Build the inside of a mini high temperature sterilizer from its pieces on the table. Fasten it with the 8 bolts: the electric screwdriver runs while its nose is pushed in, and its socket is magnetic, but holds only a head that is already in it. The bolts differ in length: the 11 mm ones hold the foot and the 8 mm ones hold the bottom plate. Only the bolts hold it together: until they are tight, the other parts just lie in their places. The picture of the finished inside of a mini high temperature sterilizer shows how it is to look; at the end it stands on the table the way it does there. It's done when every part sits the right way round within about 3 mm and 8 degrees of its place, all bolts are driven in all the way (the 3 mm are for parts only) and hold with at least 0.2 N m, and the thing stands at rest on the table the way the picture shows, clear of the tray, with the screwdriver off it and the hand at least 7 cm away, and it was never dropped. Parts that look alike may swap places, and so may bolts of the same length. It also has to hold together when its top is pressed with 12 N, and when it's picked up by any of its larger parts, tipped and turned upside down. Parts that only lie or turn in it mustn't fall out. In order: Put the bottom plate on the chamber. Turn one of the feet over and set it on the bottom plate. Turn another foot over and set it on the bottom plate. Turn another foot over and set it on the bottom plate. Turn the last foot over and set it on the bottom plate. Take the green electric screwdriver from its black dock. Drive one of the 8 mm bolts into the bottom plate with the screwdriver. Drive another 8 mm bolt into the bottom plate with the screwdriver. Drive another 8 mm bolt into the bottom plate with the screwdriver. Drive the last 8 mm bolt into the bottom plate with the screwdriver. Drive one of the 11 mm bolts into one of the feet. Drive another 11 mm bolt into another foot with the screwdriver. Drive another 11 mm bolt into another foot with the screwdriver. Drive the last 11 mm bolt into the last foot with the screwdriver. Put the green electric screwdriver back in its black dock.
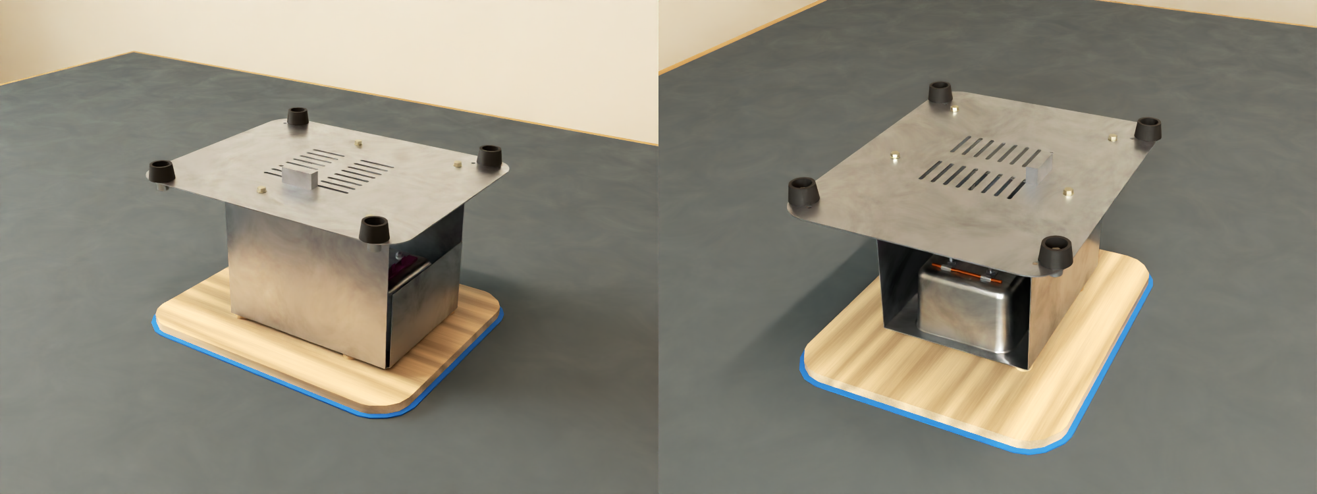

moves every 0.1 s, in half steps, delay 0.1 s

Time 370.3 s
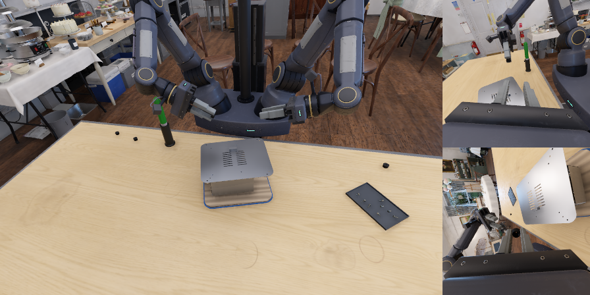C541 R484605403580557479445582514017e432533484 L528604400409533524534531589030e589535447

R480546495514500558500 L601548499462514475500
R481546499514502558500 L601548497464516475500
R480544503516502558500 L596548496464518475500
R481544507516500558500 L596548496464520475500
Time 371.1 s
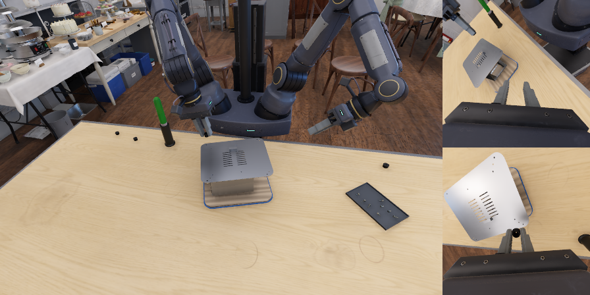C541 R477623404514599496404514525017e448531474 L569624398433572518568550553030e592536450

R489530505508500529500e542502472 L598546496472526473500
R492520502504500515500 L598544496474528472500
R498512501502500506500 L599542498474528472500
R498506501 L601542497476528472500
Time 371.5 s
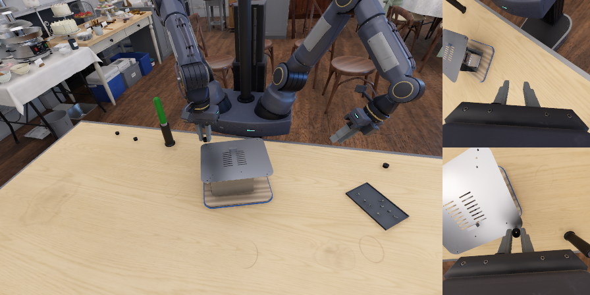C541 R475628404500600500403500526017e454532470 L590634397451586513585544529030e594537448

L603544496477530471500
L600546495479530470500
L599544498481530470500
L601542497483530469500
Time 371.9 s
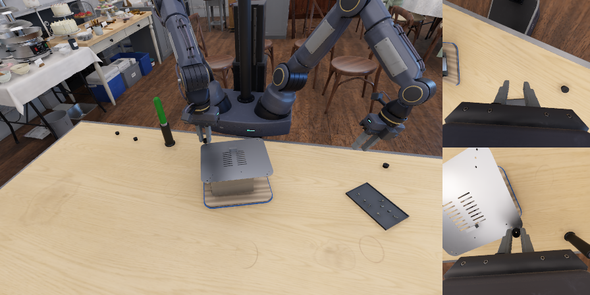C541 R475628404500600500403500526017e454532469 L611643396472596508596528504030e597539446

L602540495483532469500
L594536495486530471500
L582532496488528472500
L561524496492520477500
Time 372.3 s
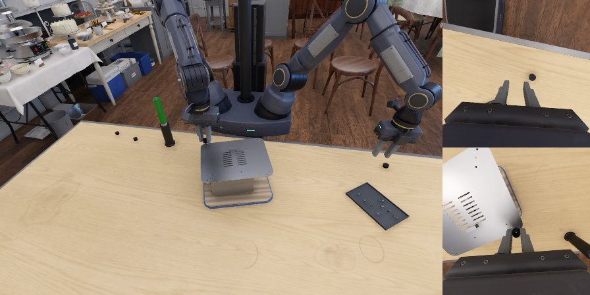C541 R475628404500600500403500526017e454532469 L631651395493600502598508481030e600542442

L539516498494512485500
L518506499498506492500
hold
hold
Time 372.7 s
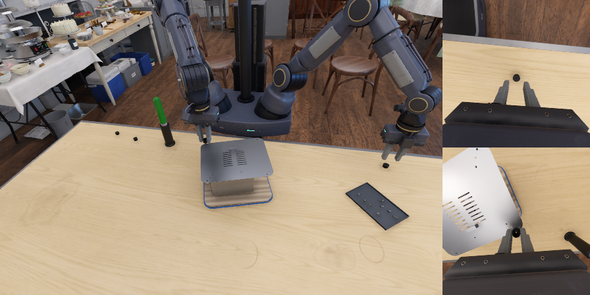C541 R475628404500600500403500526017e454532469 L636654394500600500597500475030e601543441

L499498502
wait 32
R499502502 L501506502
R501506502 L501518502
R501510502 L501530502
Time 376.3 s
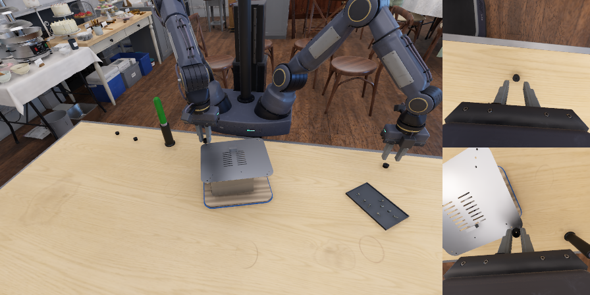C541 R475629404500600500403500526017e454532469 L637655394500600500597500475030e601544440

R501510502 L499534504
R499508502 L499528504
R499506504 L499520502
L498508501
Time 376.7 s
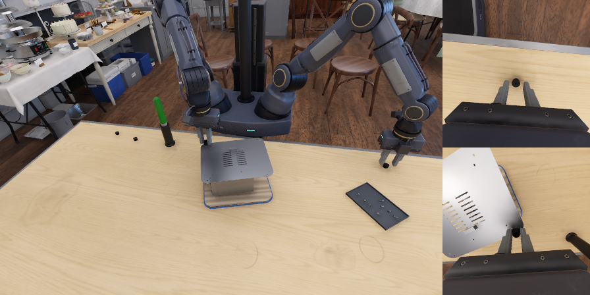C541 R475631404500600500403500526017e454532468 L637662394500600500597501475030e603547438

L499504502
L499502502
L499500502498500501483
hold
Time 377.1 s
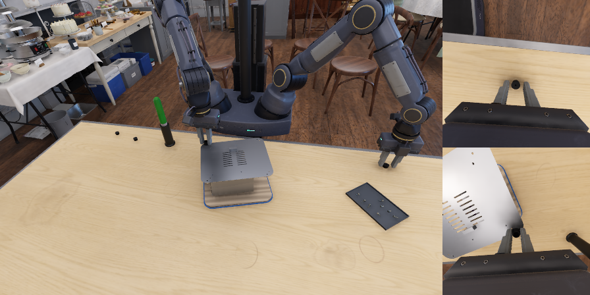C541 R475631404500600500403500526017e454532468 L637663394500600500597501475030e603547437

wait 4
L499498502500500500494
hold
hold
hold
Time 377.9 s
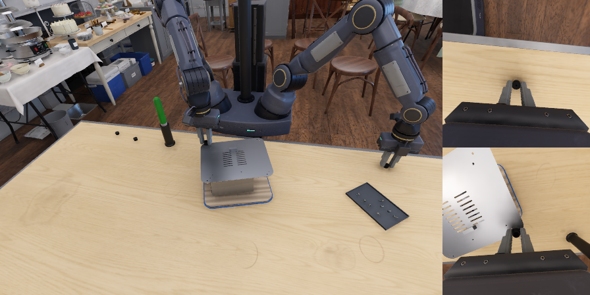C541 R476631404500600500403500526017e454532468 L637663394499600500597501475018e603547437

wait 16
R498500501
R498502501
R496504499500500500514
R496502501500500500509
hold
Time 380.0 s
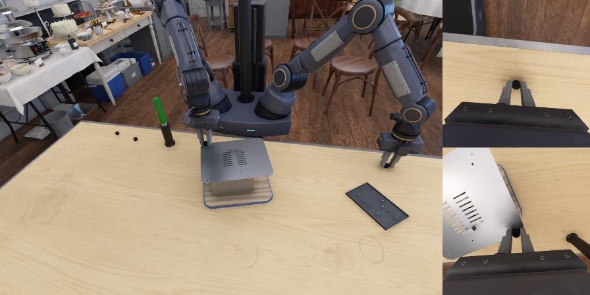C541 R475632403500600500403500526017e454533468 L637663394499600500597501475018e603547437

hold
hold
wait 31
R499496502500500500504 L498494501
R499488502 L498488501
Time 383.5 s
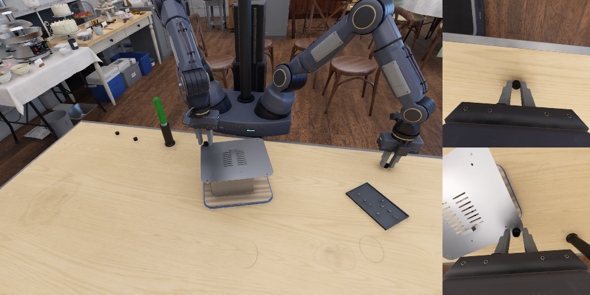C541 R475632404500600500403500526026e454533468 L637663394499600500597501475018e603547438

R499476502499500496500 L490478503501498502500
R501464504497500488500 L476464504502494506500
R501458504493500475500 L454454505506486513500
R505456503489500461500 L431450505508478521500
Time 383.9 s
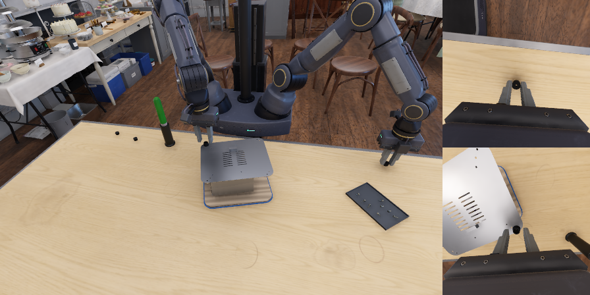C541 R476626404505600498403505525030e450531472 L633657395496600500597504478018e601544440

R508458500487500452500 L412450506511474524500
R510456497485500446500 L401454509512470528500
R510454497484500442500 L393454511515468531500
R508454500484500442500 L391454511517468531500
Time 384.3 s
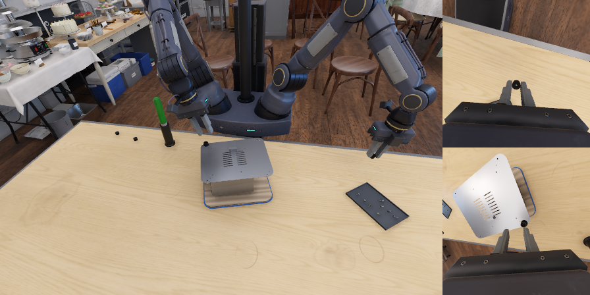C541 R477617403539591489412540523030e439531480 L615648396478597506598522499018e597539445

R507452504486500442500 L393452509519470530500
R505450509486500442500 L393452509521470530500
R506448513483500440500 L393452509523470529500
R506446515483500440500 L393450509524472529500
